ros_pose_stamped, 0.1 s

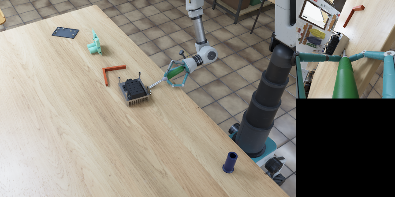R 376 -393 28, 94 -15 -32, -31 7 -95, 21, tips 0 -18 165, 14 8 166, -15 8 166. Base. Camera 1102 575 1141, -38 -58 -72, -84 54 1
pose: {position: {x: 0.3757, y: -0.3930, z: 0.0280}, orientation: {x: -0.520, y: 0.623, z: -0.440, w: 0.385}}
gripper: {position: 0.0214}
thumb: {thumb_x: 0.0000, thumb_y: -0.0181, thumb_z: 0.1653}
index: {index_x: 0.0136, index_y: 0.0079, index_z: 0.1657}
middle: {middle_x: -0.0154, middle_y: 0.0084, middle_z: 0.1655}
base: {forward: 0.0000, left: 0.0000, turn_left: 0.000}

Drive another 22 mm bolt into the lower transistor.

pose: {position: {x: 0.3790, y: -0.3927, z: 0.0290}, orientation: {x: -0.521, y: 0.623, z: -0.439, w: 0.384}}
gripper: {position: 0.0066}
thumb: {thumb_x: 0.0000, thumb_y: -0.0004, thumb_z: 0.1545}
index: {index_x: -0.0011, index_y: -0.0005, index_z: 0.1557}
middle: {middle_x: 0.0058, middle_y: -0.0085, middle_z: 0.1486}
base: {forward: 0.0000, left: -0.0001, turn_left: 0.000}
